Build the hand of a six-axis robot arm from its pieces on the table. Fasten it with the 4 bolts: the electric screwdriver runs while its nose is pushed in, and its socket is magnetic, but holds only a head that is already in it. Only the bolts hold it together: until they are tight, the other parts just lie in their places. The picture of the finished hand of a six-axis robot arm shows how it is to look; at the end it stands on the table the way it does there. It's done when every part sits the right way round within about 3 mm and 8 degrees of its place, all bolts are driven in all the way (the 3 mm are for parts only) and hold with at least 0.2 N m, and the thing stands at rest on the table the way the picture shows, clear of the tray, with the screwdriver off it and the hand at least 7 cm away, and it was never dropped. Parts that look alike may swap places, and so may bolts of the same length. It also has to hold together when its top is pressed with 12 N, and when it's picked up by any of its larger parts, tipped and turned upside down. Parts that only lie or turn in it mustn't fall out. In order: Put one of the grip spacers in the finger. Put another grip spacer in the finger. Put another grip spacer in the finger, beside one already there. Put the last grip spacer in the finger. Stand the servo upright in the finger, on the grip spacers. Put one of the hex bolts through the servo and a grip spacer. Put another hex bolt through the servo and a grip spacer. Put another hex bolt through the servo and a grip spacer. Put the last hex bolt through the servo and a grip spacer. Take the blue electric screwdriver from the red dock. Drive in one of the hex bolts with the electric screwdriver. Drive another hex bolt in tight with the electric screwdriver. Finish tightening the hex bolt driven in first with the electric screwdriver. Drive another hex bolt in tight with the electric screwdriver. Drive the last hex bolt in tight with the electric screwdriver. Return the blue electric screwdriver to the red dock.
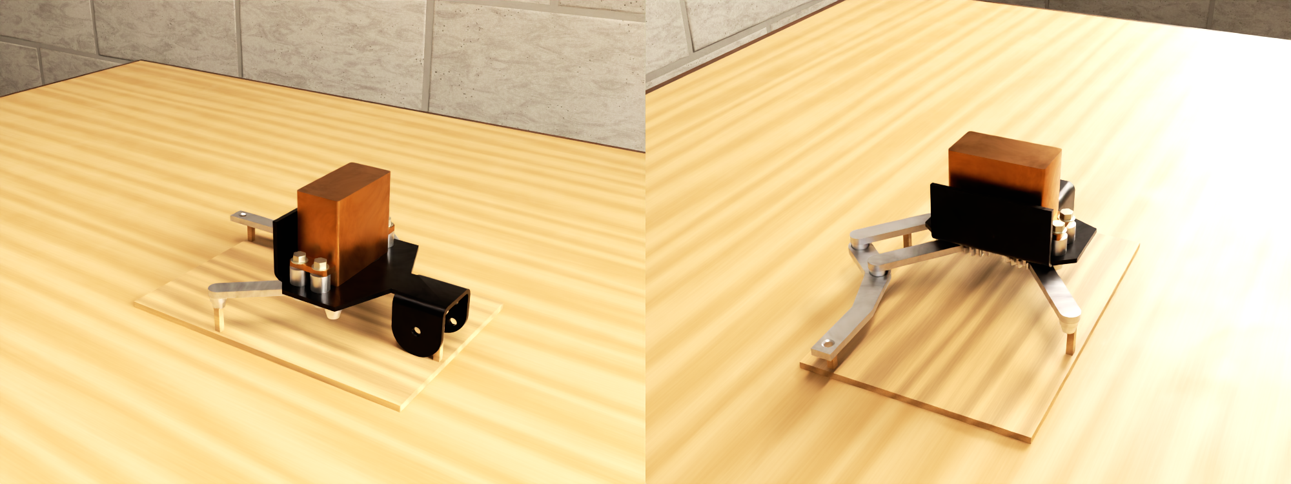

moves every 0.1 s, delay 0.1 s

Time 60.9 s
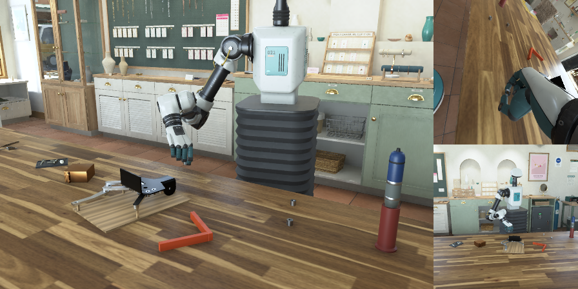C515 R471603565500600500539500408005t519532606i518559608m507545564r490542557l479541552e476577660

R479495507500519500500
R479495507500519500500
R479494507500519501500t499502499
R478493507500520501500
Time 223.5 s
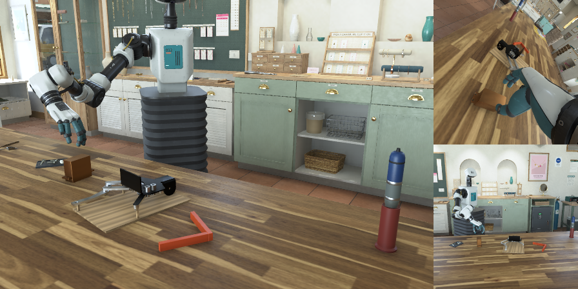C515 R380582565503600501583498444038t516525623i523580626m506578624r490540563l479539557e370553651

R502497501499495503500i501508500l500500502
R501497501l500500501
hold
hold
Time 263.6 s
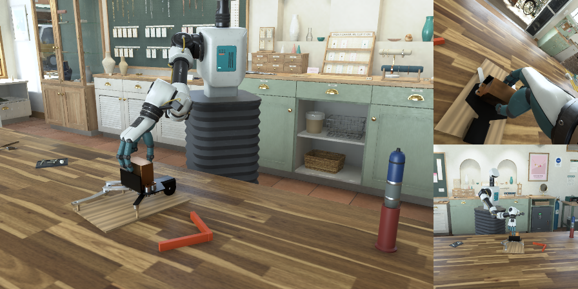C515 R445586514502600497427500432050t515514624i524579625m506579625r490540563l479540556e464560610

R501493501
R501489501
R501484501
R500479501t500498500i500502500m500503500
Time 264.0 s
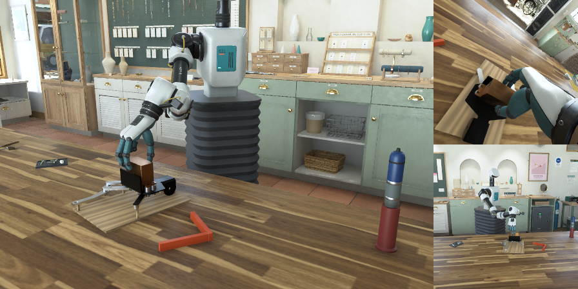C515 R445583514502600497427500432056t515511624i524582625m506582625r490540566l479539560e464559609

R500475501
R500476501i500502500m500502500
R500480501
R501487502
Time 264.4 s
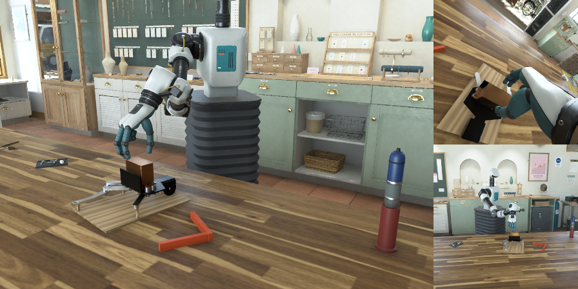C515 R444574514502600497427500432059t515510624i524584625m506584625r490540566l479539560e464556607

R501492501
R501496501
hold
hold
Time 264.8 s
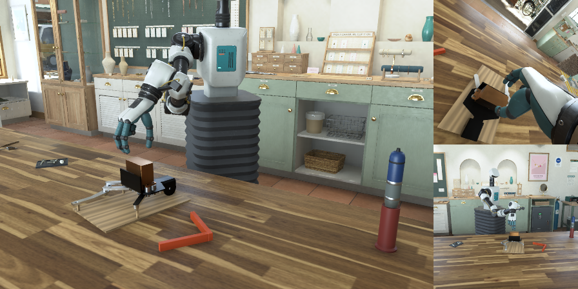C515 R444572514502600497427500432060t515510624i524584625m506584625r490540566l479539560e464555606

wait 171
Rt500498501i500502501m500497499
Rt500492501i497509501m499481492
Rt500485500i494514500m499465474
Rt500482498i494517498m500465458
Rt500486498i494513498m502478463
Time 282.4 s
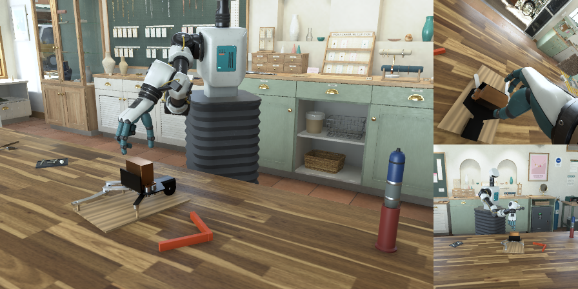C515 R444572514502600497427500432063t515496625i519598626m505551600r490540566l479539560e464555606

hold
Rm500497492
Rt500499500m500500494
hold
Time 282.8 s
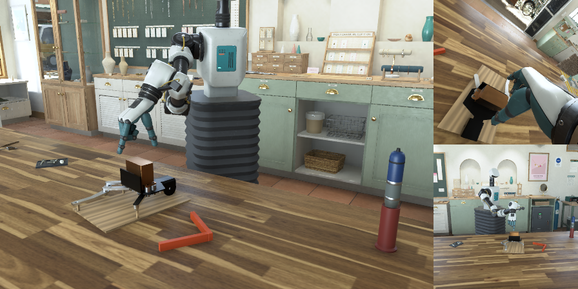C515 R444572514502600497427500432070t515488623i515604624m506543577r490540566l479539560e464555606

hold
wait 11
R501491502
R501481502t500503501i500499500
R498477505
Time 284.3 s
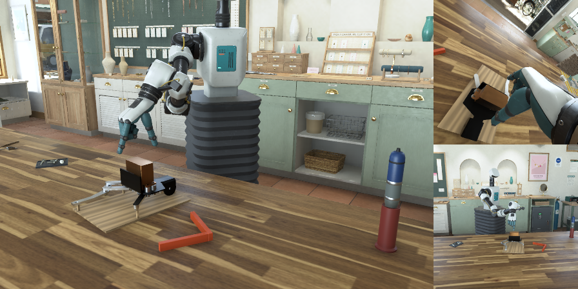C515 R445570514502600497427500432071t515488623i515604624m506543574r490540566l479539560e465554606

R493482509500499500500i500499501
R485495516t500505501i500497500
R477509524501498501500t500506501i500496500
R473519529501497501500t500512500i500489500
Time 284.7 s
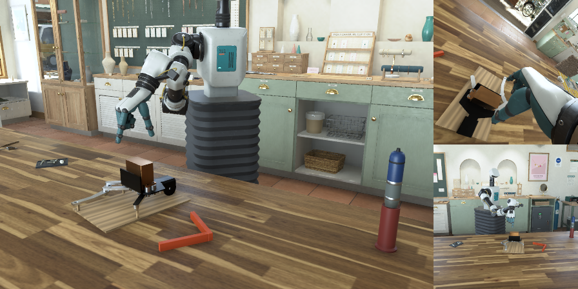C515 R440566518502600497428500431063t515493624i515599626m506543574r490540566l479539560e458558609

R473522529500497501500t500511500i500495500
R473522529501497501500t500510500i500489500
R473523529501497500500t500511500i500489500
R473523528501497500500t500511500i500489500
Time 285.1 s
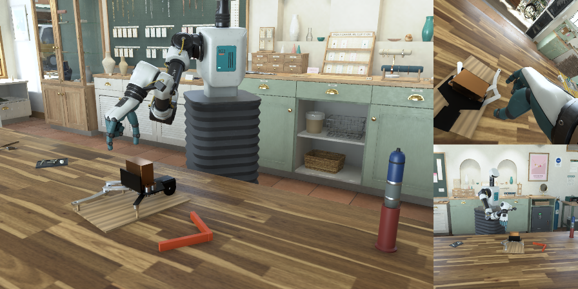C515 R428576530501600498431499428045t515505625i515588626m506543574r490540566l479539560e443568621

R474524528501497501500t500510500i500490500
R475522527501497501500t500509500i500488500
R477520525t500509500i500488500
R481515519500498500500t500509500i500494500
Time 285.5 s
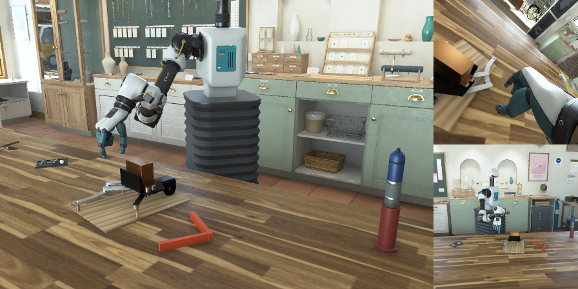C515 R417586541500600500434500425026t515517625i515573626m506543574r490540566l479539560e427570636

R486511514t500500499i500497499
R492505508t501509498i501487497m500500498r500501499l500500499
Rt502521494i503475492m500500497r500500497l500500497
R501499501t503533488i505467486m500500497
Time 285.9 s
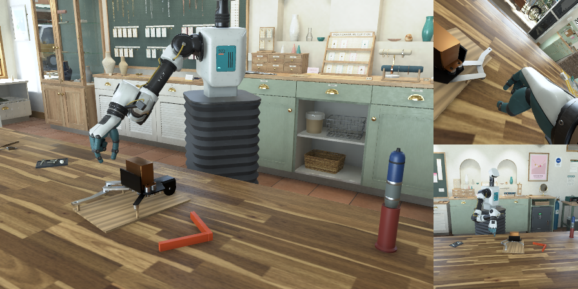C515 R411591546500600499435500424013t516525624i516562624m506543573r490540566l479539559e420569642

Rt502528489m500500497r500500497
Rt498489504i497518506m500500502r500500502l500500502
Rt499488504r500500502l500500502
Rm500500502
